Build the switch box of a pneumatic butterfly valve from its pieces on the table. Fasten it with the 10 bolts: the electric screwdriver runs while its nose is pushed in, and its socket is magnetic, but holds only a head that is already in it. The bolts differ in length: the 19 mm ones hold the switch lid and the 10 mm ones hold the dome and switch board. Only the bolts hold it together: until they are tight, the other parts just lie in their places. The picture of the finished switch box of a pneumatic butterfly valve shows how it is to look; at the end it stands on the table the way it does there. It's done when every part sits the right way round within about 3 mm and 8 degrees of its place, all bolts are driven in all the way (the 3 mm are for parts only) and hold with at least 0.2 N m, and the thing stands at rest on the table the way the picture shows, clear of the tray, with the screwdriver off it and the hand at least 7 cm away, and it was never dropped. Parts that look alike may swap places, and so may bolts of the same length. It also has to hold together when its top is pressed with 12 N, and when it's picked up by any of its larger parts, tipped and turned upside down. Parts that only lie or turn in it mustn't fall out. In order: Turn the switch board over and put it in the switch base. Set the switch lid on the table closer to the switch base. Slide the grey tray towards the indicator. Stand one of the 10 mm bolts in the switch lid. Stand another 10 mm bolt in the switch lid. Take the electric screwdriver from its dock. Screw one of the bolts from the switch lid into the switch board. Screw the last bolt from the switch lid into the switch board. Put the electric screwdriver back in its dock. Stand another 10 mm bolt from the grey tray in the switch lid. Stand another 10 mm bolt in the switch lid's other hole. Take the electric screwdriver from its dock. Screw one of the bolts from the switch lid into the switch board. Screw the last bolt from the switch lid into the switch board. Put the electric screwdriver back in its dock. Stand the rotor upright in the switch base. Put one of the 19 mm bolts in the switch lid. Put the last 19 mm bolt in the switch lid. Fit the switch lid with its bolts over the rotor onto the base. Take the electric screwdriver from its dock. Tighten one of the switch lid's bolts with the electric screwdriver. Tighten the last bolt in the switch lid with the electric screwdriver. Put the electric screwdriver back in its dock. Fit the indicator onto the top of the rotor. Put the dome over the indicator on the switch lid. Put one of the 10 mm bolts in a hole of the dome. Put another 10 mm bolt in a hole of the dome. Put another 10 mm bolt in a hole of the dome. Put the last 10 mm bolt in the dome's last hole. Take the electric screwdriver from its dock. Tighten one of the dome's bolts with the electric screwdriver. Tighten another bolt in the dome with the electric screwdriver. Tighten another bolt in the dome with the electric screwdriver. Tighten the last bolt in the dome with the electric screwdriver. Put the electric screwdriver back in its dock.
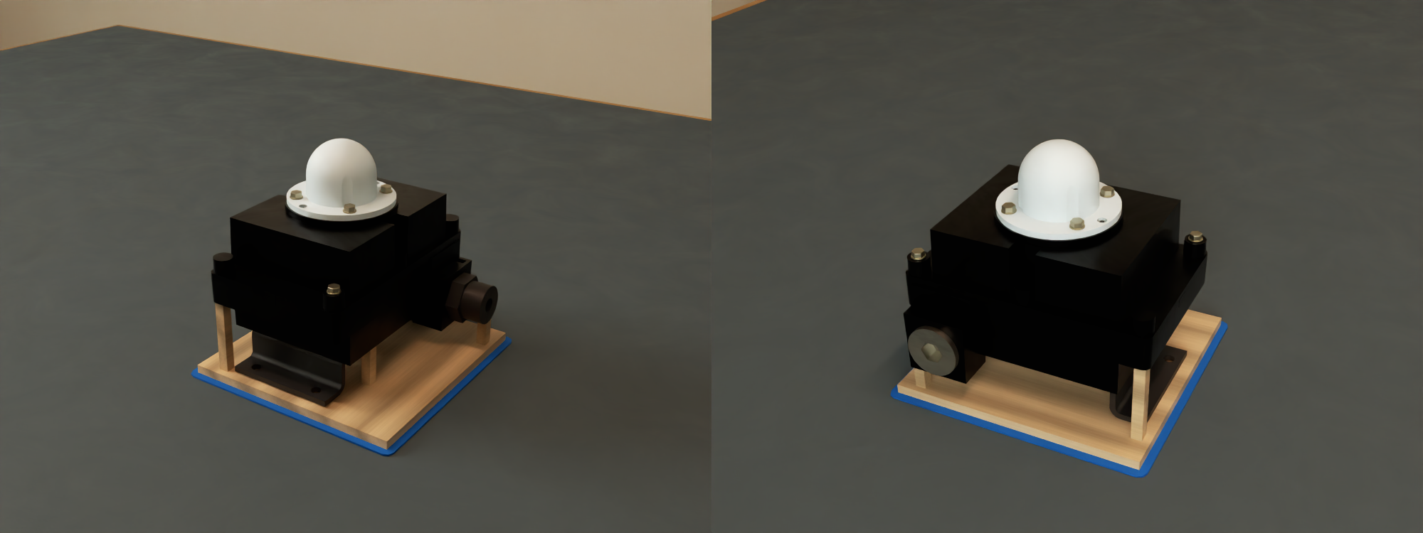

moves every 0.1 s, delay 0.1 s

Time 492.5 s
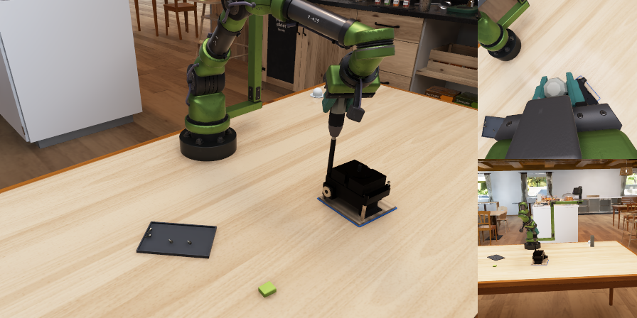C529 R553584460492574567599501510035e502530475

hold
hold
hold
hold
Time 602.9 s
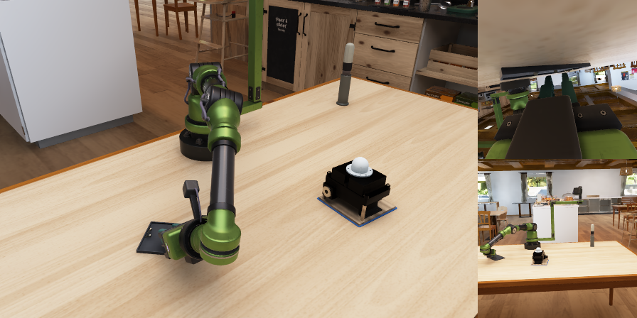C529 R465635413449550570419500441019e492578445

hold
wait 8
R500500500500500500494
R501501500
R501503500
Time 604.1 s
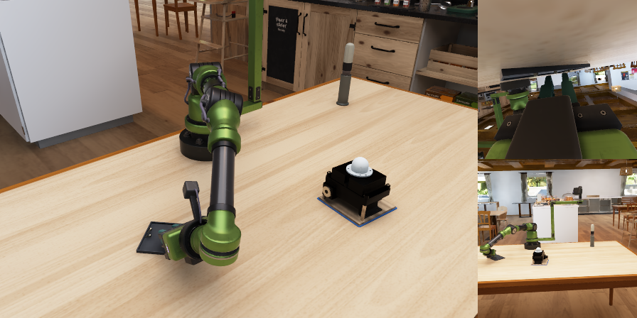C529 R465635413449550570419500441018e492579445

R500504501
R500504501
R500503500
R500502499
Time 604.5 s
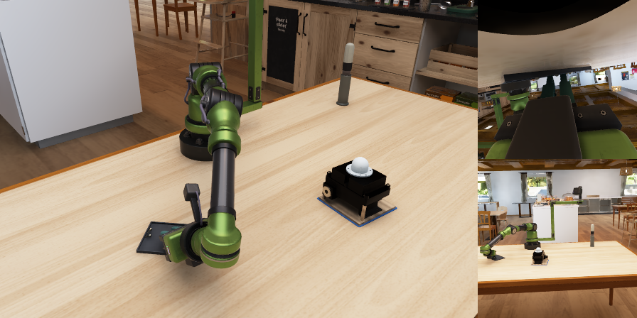C529 R465637413449550570419500441013e492579445

R500501500
R500501500
hold
hold
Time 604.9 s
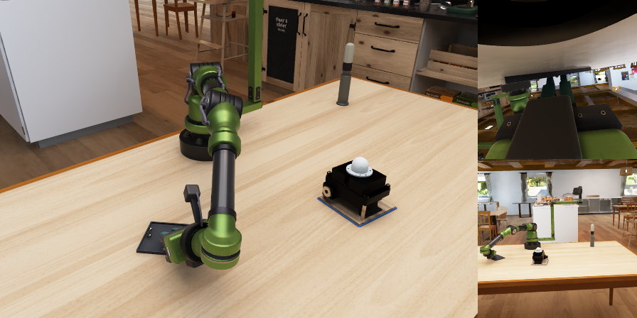C529 R465637413449550570419500441013e492580445

hold
R500501500500501500495
hold
R500501500500500500495
R500501500500500500497
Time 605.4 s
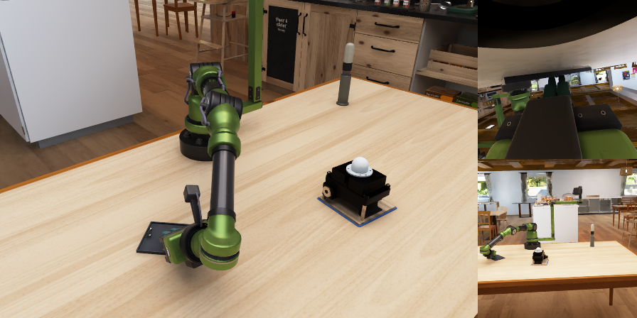C529 R465637413449550570419500442007e491581445

hold
hold
hold
hold
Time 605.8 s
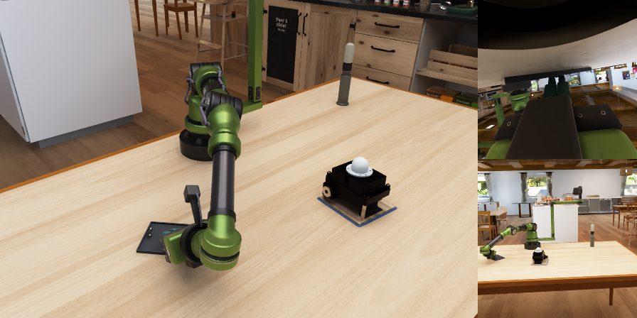C529 R465637413449550570419500442006e492581445

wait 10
R500500500
R500498500
R501494500
R505488501499499498500
R511484504498499495500
